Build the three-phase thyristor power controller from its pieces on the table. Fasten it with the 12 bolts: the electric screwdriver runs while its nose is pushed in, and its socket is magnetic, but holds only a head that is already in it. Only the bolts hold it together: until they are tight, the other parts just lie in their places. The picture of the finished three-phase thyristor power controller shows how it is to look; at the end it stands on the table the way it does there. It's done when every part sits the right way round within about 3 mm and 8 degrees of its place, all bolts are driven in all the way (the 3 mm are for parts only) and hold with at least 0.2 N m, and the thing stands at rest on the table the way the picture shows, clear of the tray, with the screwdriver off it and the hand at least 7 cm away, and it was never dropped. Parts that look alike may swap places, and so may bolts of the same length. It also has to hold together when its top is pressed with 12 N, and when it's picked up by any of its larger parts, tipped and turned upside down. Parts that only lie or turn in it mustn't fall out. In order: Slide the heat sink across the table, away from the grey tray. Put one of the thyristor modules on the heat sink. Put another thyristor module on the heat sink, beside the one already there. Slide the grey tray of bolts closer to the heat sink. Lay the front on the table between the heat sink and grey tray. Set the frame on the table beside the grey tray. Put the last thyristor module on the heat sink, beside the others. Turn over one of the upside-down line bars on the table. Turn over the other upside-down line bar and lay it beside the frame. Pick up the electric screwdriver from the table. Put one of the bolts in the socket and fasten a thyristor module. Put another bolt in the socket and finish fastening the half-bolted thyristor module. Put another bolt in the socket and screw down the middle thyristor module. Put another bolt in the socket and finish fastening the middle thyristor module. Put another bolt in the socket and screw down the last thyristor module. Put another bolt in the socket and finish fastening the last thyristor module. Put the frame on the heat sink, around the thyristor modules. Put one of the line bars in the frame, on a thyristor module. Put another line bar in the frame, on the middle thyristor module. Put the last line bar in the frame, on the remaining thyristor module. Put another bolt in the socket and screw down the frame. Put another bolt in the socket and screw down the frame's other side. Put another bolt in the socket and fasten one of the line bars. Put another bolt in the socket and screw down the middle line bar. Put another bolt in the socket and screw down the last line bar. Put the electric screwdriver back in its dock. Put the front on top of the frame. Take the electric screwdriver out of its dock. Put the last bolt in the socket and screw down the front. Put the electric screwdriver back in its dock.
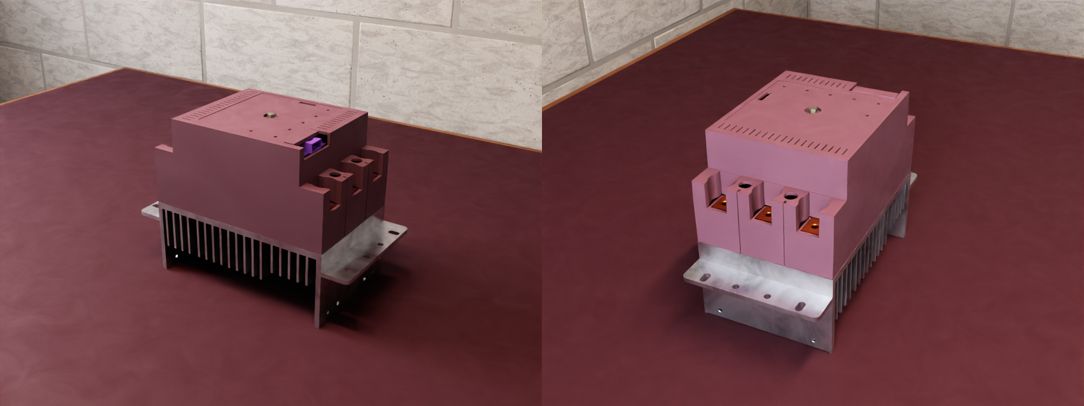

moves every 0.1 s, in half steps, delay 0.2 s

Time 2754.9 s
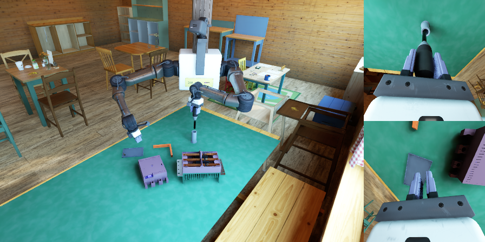C532 R426724542519596520557506418012e388645602 L523691582500600500425500566037e597651545

hold
hold
hold
hold
hold
hold
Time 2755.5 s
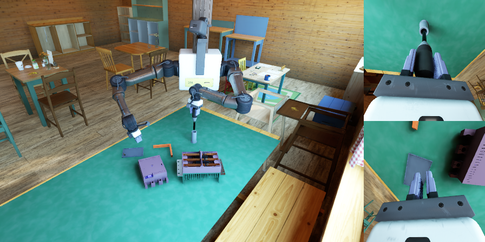C532 R426724543519596520557506418012e388645602 L523693583499600499424500566037e595654546

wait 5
L500504500
L501518498
L501532498
L503542500
L502550501e505524507
L500560503
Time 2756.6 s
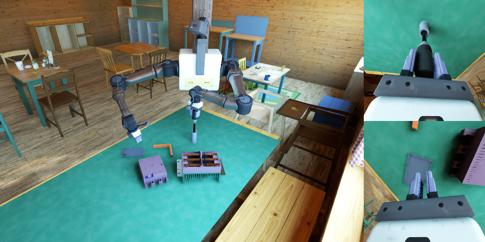C532 R426724543519596520557506418012e388645602 L523698583499600499424500566037e596656547

L500566500
L500564497
L500556497
L500536497
L500520497
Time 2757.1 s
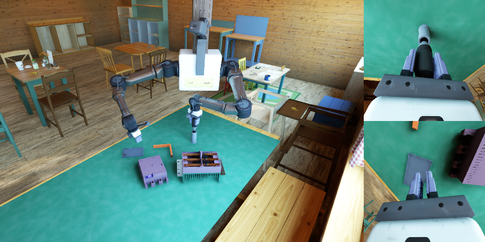C532 R426724543519596520557506418012e388646602 L523715583500600499424500566037e598665549

L500512500
L499512502
hold
hold
hold
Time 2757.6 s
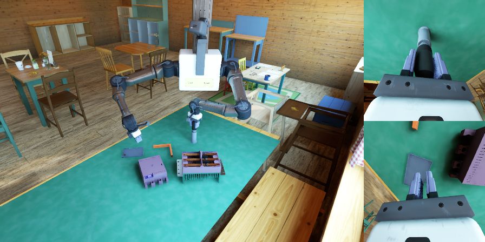C532 R426724543519596520557506418012e388646602 L523720583500600500424500566037e598668551

hold
hold
L498504499500500500519
hold
hold
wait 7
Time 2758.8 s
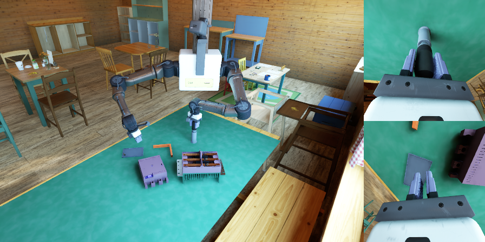C532 R426724543519596520557506418012e388646602 L523720583500600500425500566042e598668551

L503492500
L503478500
L503462500
L502448501e497468487
L499438502
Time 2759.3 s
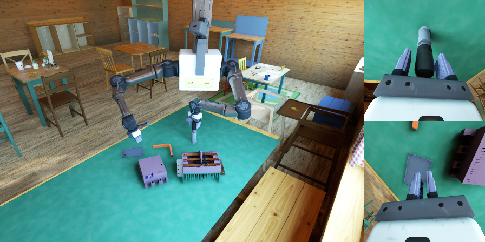C532 R426724543519596520557506418012e388646602 L523719583500600500425500566056e598667551

L497430500
L499434502
L499444502
L498464499
L498484499
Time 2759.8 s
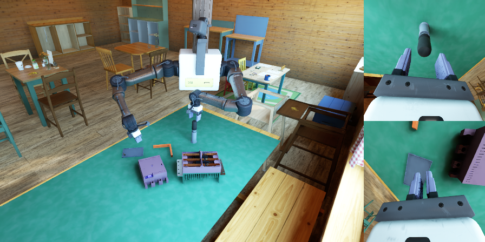C532 R426724542519596520557506418012e388645602 L523704583500600500424500565056e597659547

hold
hold
hold
L500500500
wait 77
R500488500 L500488500
R500454500 L501454498
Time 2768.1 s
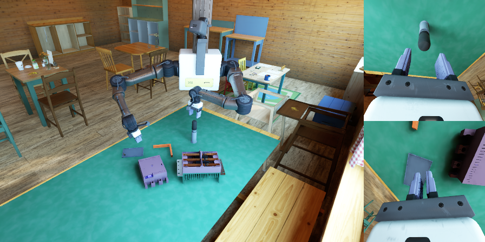C532 R426724542519596520557506418012e388645602 L523698583500600500425500566056e596656546

R498434499 L501434496
R498454499 L500454497
R500486500
L502500501
hold
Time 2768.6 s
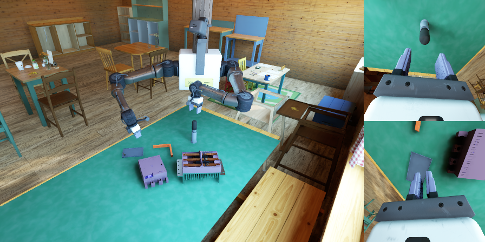C532 R426714542519596519557506418012e387642604 L523688582500600500425500566056e595650545

R500500500
L500500500 B500501498
B501502490
B504504479
B506506468
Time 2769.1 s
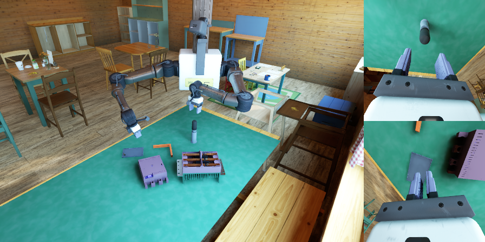C532 R426714543519596520556506418012e387642604 L523688582500600500425500566056e595650545

B507509458
B507511449
B509513440
B510514433
B510517427
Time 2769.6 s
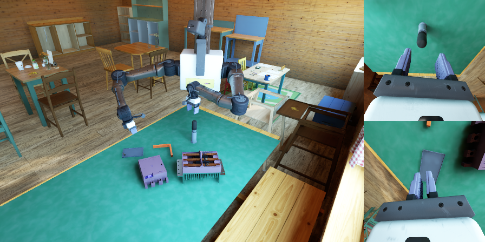C532 R416714556521596517544506410012e386642620 L518688581500600500435500576056e586650535

B509519422
B508520420
B508520419
B507521418
B505521419
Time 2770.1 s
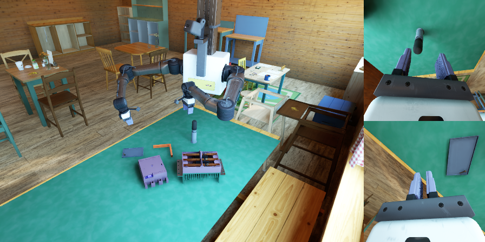C532 R405714585525596510518506402012e393642654 L510688581500600500458500591056e562650519

B503520423
B502519428
B501518434
B501515442
B500513449
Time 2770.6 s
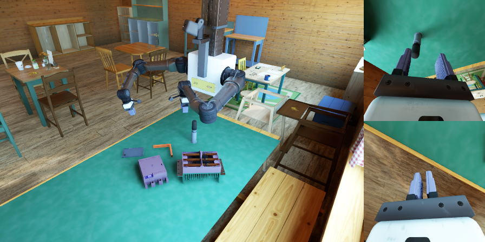C532 R404714616527596503492506400012e412642689 L504688586500600500483500599056e536650511

B499510459
B499508469
R500500500 B499505480
hold
hold
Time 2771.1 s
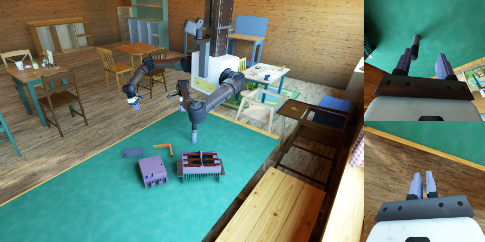C532 R409714639527596498474506404012e429642707 L502688591500600500501500600056e521650511

hold
hold
hold
hold
hold
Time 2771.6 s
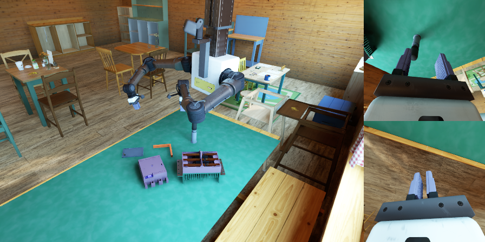C532 R409714640527596498474506404012e430642709 L502688591500600500502500600056e519650512

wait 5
R500508500 L500508500
R500520500e500520500 L500520500e500520500
R500534500e500538500 L500534500e500536500
R500546500e500550503 L502546501e498548499
R500554500e500556500 L500554500e500556500
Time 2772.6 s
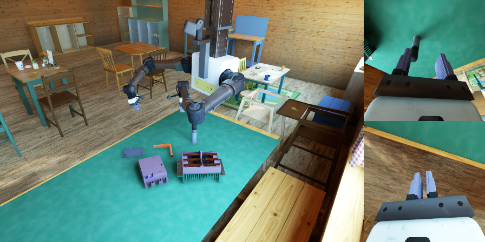C532 R409717640527596498474506404012e430643709 L501691591500600500502500600056e520652512

R500564500e500564500 L500564500e498564499
R502568501e499568502 L500568500e498568499
R502568501e499568502 L500568500e496570499
R500566500e496568502 L500564500e494568498
R498558499e495562503 L500558500e490562497
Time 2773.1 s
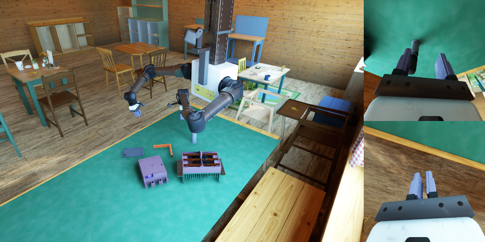C532 R409731640527596498473506404012e431659709 L502705591500600500502500600056e520667512

R500548500e493552505 L500550500e488552495
R500538500e493538505 L500538500e488542495
R500524500e493524505 L501522498e488528495
hold
hold
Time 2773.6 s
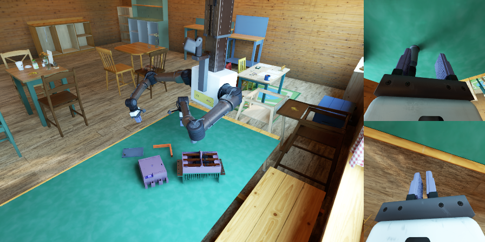C532 R409746640527596498474506404012e431673709 L502720591500600500502500600056e521681512

L497500500
hold
L500502500
hold
hold
hold
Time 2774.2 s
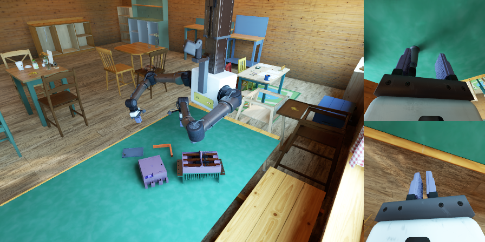C532 R409747640527596498474506404012e431674709 L502721591500600500502500600056e520683512

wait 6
R502500491499496502540 L498502493500502500526
R507498472496484502540 L490506471500508500500
R515494445492472504540 L481510445500516500500
R524492418489460507540 L472512417500522500500
R531492403488450508540 L468512404500528500500
R533492400488446508540 L466512397500530500500
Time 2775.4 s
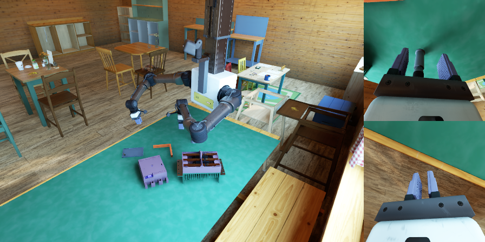C532 R411746632525597498487501401021e429676705 L499722583500600500510500600070e524682507

R529492402489448507540 L468512398500530500500
R527494405489448507538e480510421 L469514399500528500500
R527494405489448507500 L469514399499528502500
R526494402489448507500 L469514399499530502500
R529494402491448508500 L469512399500530500500
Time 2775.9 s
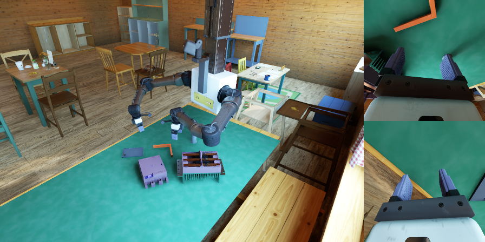C532 R418744609520598499530493405062e424680687 L491725559500600501533499594082e541678494

R529492402491446508500 L466514399500530500500
R529492402492446506500e497500407 L465514401499530502500
R528492401494448508500 L465512404499530502500
R527492398494448508500 L465512404500528500500e511488493
R530490401494446508500 L464510403500528500500
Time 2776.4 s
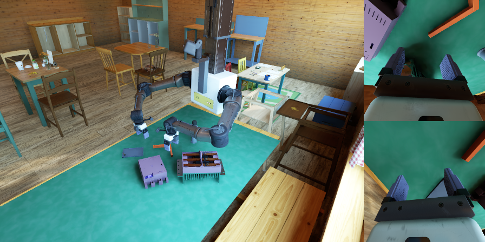C532 R425743583514599499572489431082e422682663 L482729533500600501557500582082e551675488

R532490402494446508500 L464512400499530502500
R529490402494446508500 L465512398499530502500
R529492402496446507500 L466514399499530502500
R530490401496446507500e537486399 L466514399499530502500
R530490401496446507500 L468514398499530502500
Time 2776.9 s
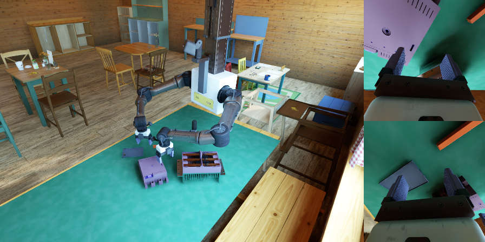C532 R434740554507600499598493479082e426682637 L472732504500600501578499562082e552673488

R529488402496446507500 L466514399500530500500
R527494411499450507500 L469518409500528500500
R522506427501460506500 L472526425497522500500
R514520452499472504500 L478532448497516500500
R505530478 L488534477
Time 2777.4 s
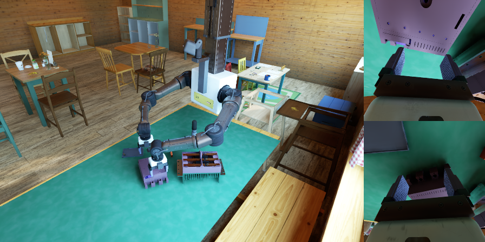C532 R441738531502600500597498523082e438679612 L465736480500600501591499542082e545675491

R501528496 L494530498
R499516502 L497518503
R500506500500500500500
L500500500
hold
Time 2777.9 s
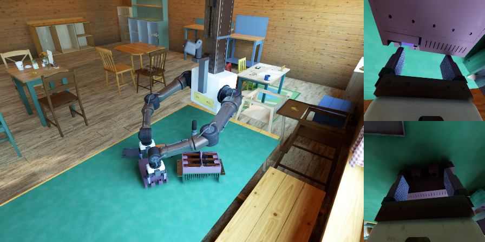C532 R443743524500600500594500535082e444682605 L462743473500600500594500535082e539679495

hold
hold
hold
hold
hold
